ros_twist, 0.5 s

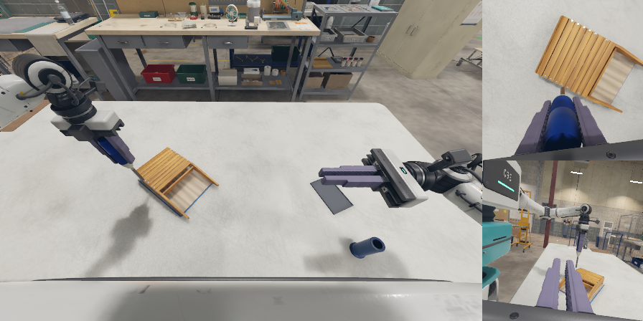R 340 -192 304, 0 100 0, 100 0 0, 10. L 464 376 211, 0 -1 -100, 0 -100 1, 37. Base. Head 0 52. Camera 145 0 610, 62 0 -79, 0 -100 0

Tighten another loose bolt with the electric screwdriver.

right_twist: {linear: {x: 0.000, y: 0.000, z: 0.000}, angular: {x: 0.00, y: 0.00, z: 0.00}}
right_gripper: {position: 0.010}
left_twist: {linear: {x: 0.013, y: 0.001, z: -0.020}, angular: {x: 0.00, y: 0.00, z: 0.00}}
left_gripper: {position: 0.000}
cmd_vel: {linear: {x: 0.000, y: 0.000}, angular: {z: 0.000}}
head: {pan: 0.00, tilt: 0.00}
